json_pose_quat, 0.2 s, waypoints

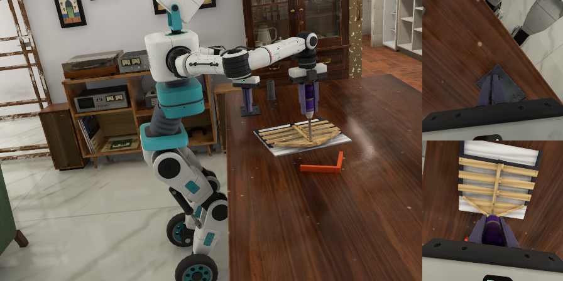R 477 -421 151, 0 -1 -100, 100 -1 0, 35. L 376 76 29, 0 0 -100, -69 73 0, 6. Base. Camera -128 -1794 663, 14 92 -37, 97 -20 -13
{"right": {"position": [0.477, -0.421, 0.151], "rotation": [0.004, 0.711, 0.703, -0.001], "gripper": 0.035}, "left": {"position": [0.376, 0.076, 0.029], "rotation": [0.002, 0.369, -0.929, 0.001], "gripper": 0.006}, "base": [0.000, 0.000, 0.000]}

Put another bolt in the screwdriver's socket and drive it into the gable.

{"right": {"position": [0.477, -0.421, 0.145], "rotation": [0.001, 0.711, 0.703, 0.000], "gripper": 0.000}, "left": {"position": [0.377, 0.077, 0.026], "rotation": [0.002, 0.381, -0.925, 0.001], "gripper": 0.008}}
